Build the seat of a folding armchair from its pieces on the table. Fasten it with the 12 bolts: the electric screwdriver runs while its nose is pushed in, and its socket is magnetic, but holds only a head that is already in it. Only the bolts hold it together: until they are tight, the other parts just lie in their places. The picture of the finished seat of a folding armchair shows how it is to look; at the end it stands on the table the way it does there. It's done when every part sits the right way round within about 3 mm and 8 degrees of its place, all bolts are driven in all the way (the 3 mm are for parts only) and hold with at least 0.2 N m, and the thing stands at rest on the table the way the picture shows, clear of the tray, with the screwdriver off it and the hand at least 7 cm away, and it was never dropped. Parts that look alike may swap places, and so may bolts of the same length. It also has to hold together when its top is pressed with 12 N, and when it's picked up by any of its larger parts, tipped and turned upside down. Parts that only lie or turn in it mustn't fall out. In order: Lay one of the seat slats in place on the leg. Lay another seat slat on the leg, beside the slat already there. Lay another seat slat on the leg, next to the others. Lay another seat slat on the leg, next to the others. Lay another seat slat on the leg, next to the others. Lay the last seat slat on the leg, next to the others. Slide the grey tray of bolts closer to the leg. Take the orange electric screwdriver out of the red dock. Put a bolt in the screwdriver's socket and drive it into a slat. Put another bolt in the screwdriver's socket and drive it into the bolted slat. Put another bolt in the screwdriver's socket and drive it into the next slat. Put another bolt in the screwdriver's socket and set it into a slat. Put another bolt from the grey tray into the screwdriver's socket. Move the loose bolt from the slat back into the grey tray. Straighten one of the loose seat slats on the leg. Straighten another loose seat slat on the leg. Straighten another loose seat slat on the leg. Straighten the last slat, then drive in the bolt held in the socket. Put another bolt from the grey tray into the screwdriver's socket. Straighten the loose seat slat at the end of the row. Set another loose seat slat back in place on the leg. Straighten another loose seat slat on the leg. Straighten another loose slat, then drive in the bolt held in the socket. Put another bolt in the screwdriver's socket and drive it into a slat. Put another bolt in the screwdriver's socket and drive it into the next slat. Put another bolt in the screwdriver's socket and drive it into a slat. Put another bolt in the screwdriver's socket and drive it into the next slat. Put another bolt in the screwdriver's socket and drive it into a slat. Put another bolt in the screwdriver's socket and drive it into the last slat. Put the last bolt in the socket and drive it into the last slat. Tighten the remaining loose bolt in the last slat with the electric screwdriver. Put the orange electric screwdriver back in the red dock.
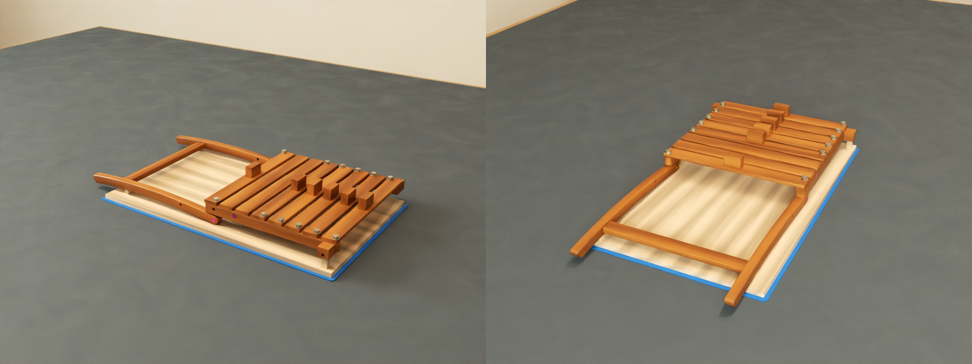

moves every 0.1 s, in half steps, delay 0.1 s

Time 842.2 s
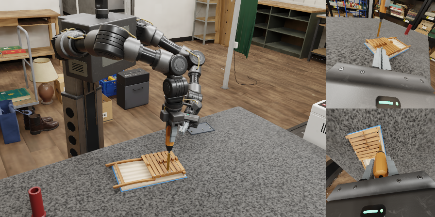C527 R515655505497600499536500407032e461560500 L531679558466516408406501535002e552626671

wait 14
R500496502
R501486506
R501472512
R504446522
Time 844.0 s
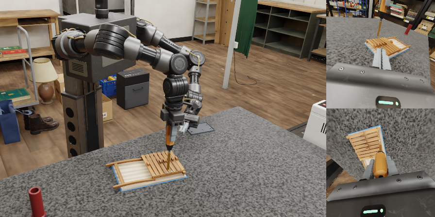C527 R515653506497600499536500407032e460559501 L531679558466516408406500535002e552626671

R509424533
R515414548
R520420564
R522440581
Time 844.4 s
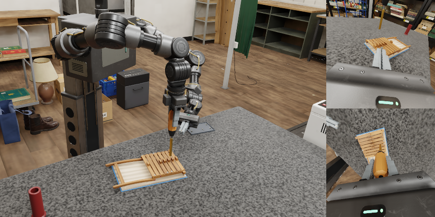C527 R517639513497600499536500407032e461552504 L531679558466516408406501535002e552626671

R525462595e531472549 L500500500
R526484601
R528494605
R530500605
